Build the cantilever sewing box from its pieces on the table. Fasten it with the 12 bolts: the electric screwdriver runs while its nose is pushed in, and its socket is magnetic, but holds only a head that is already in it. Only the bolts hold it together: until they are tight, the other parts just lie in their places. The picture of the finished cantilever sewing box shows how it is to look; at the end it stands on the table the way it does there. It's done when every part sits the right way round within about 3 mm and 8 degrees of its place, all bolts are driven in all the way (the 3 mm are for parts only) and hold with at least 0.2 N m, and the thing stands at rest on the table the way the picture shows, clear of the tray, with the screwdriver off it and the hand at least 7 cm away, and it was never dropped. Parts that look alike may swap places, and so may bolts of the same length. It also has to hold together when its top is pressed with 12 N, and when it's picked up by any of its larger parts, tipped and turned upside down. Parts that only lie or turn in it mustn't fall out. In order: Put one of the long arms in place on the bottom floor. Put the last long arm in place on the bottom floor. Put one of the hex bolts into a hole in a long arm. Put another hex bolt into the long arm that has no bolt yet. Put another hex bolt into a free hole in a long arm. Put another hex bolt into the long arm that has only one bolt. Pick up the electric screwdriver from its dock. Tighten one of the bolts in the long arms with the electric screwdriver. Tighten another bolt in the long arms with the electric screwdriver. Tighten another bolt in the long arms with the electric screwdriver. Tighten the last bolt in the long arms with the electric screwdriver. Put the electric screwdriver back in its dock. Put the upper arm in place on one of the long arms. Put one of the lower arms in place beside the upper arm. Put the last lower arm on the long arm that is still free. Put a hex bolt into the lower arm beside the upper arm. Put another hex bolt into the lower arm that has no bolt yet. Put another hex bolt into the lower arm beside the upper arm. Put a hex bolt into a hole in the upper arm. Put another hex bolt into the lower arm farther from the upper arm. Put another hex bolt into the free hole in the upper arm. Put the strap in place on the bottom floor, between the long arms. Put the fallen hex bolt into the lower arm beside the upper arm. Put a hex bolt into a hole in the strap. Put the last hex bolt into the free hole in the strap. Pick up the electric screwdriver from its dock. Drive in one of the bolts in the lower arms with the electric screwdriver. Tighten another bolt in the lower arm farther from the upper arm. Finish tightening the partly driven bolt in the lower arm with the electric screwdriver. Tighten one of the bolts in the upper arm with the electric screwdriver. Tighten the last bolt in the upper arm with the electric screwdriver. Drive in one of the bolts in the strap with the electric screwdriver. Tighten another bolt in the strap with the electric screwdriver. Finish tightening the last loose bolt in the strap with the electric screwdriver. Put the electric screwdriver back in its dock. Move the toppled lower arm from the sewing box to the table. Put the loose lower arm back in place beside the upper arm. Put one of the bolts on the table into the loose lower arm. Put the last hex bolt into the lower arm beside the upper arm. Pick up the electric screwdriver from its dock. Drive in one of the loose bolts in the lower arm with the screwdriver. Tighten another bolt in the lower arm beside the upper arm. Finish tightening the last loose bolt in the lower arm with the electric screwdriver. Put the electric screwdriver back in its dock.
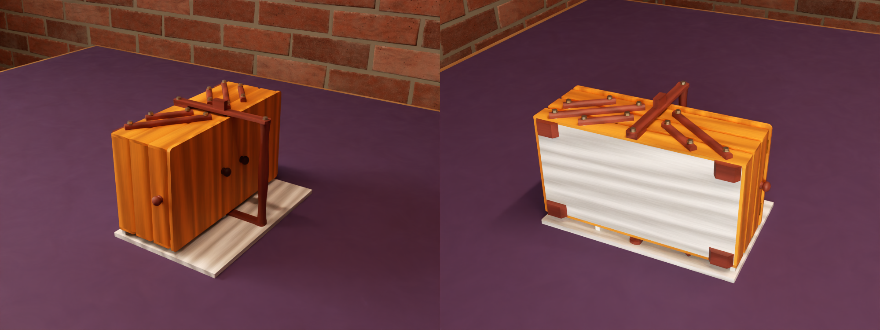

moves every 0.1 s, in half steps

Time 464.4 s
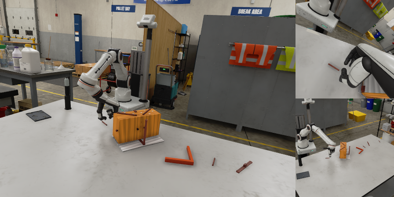C517 R449613492501600500574499568005t524548655i525586657m509562605r486557594l469556585e441519563

R513524499
R504512501
hold
hold
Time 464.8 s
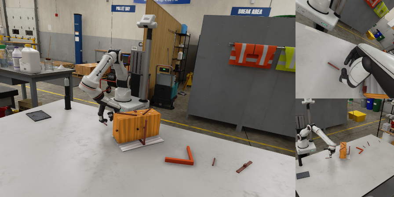C517 R450616492500600500573500568005t524548655i525586657m509562605r486557594l469556585e442520562

hold
hold
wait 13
R497498510t500495500i499504499
R494498523t500491500i499508499
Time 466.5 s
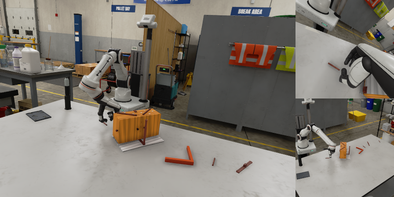C517 R449616493501600500573500568009t524545655i525588657m509562605r486557594l469556585e441519563

R489500534
R485506542
R486514538
R492522525
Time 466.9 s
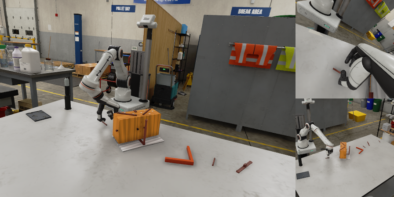C517 R447618500501600499574500568018t524538655i524594656m509562605r486557594l469556585e441514568

R496520514
R498510506
R499500504
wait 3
R499500502
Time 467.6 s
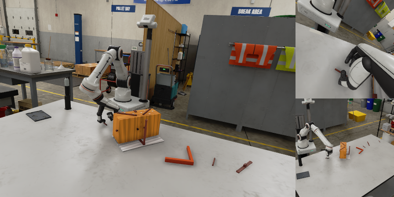C517 R446620501500600500573500568018t524538655i524594656m509562605r486557594l469556585e440514568

R499506502
R501506504
R504502507
R508500508
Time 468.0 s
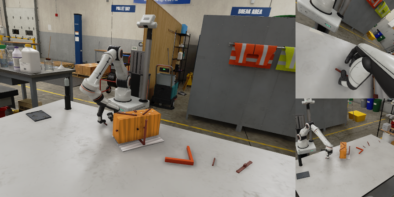C517 R447622502500600500573500568018t524539654i524594656m509562605r486557594l469556585e441514568

R508500508
R508500510
R508500510
R504496507
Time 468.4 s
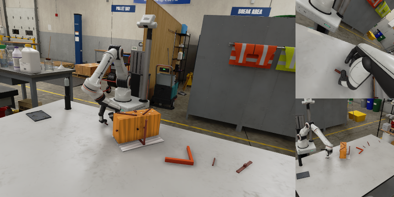C517 R449621503500600499574500568018t524539654i524594656m509562605r486557594l469556585e441513569

R501488504
R499486504
hold
R499496502
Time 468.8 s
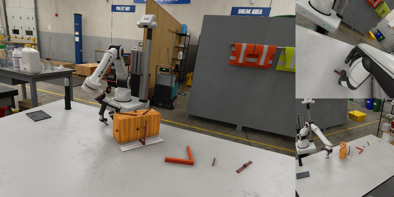C517 R449620504500600499573500568018t524539655i524594656m509562605r486557594l470556585e442512570

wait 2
Rt500503500
R501490496t500508500i501494500
R502480484i501490500
R504478470t500504500i500495500
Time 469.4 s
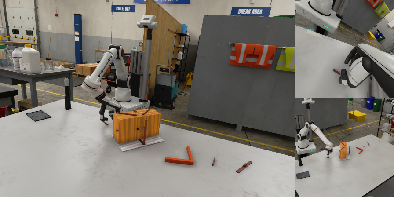C517 R449618502501600499574500568009t524545655i525589656m509562605r486557594l470556585e442513569

R504484460i500496500
R505492456i500498500
R502496461t500501500
R500496475t500499500i500499500
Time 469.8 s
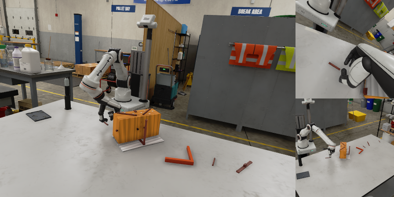C517 R450615492501600500573499568007t524546655i525585657m509562605r486557594l470556585e442519563

Rt500502499i500497499m500500498r500500499l501500498
Rt501503498i501496498m500500495r500500496l501501496
R499498502
Rt500503499i500497499m500500495r500500496l501500496
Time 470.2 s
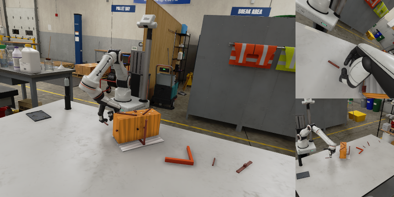C517 R450615491500600500573500568002t525548653i526582655m509562601r486557590l470556581e442520562

Ri500499500m500500496r500500496l500500497
Rm500500496r500500496l500500497
Rt499499502i499504502m500500503r499501505l500499502
Rt500499502r499501506l500499503
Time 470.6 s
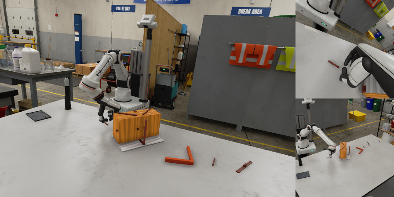C517 R450615491500600500573500568001t524550653i526582655m509562597r486557587l470556579e442520562

hold
Rm500500503r500500503l500500503
R496498507m500500503
R487500517m500500503l500500503
